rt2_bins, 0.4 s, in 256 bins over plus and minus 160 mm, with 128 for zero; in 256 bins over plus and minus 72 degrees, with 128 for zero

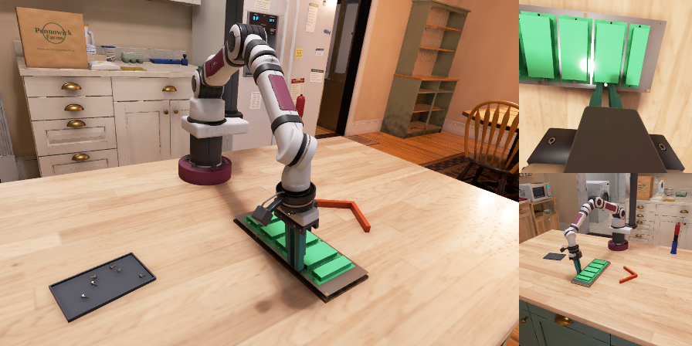R 506 -57 28, 1 17 -99, 100 1 1, 11. Camera 863 -447 431, -73 56 -39, 58 81 9

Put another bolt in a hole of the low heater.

0 128 127 130 128 128 128 220
